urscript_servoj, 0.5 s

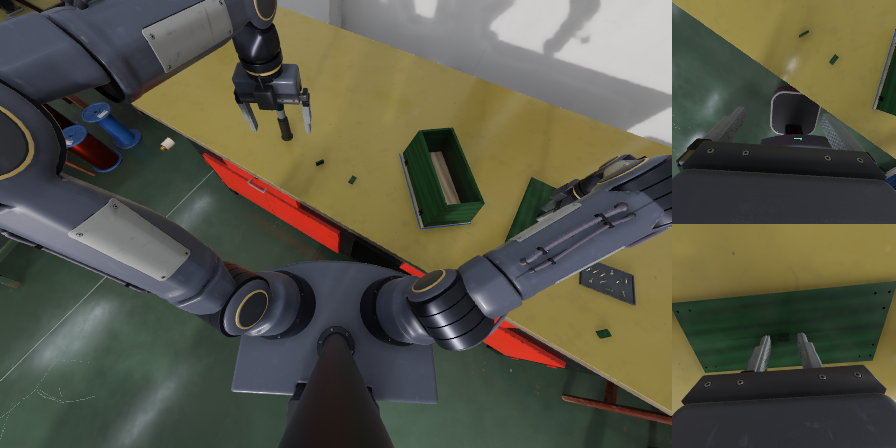R joints 49 49 -10 55 -4 60 -111, 389 -674 794, 0 0 -100, -85 53 0, 38. L joints -20 15 4 89 -19 85 27, 422 144 1094, 1 0 -100, 0 -100 0, 110. Torso joints 480. Base. Camera 31 1 1469, 39 2 -92, 5 -100 0
servoj([0.8594, 0.8490, -0.1734, 0.9683, -0.0767, 1.0467, -1.9443]) # right
rq_move(166) # right
servoj([-0.3500, 0.2636, 0.0618, 1.5518, -0.3373, 1.4774, 0.4681]) # left
rq_move(0) # left
set_torso([0.480])
set_base([0.000, 0.000, 0.0000])

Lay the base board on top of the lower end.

servoj([0.8639, 0.8700, -0.1736, 0.9720, -0.0789, 1.0167, -1.9427]) # right
rq_move(254) # right
set_base([0.000, 0.000, 0.0007])
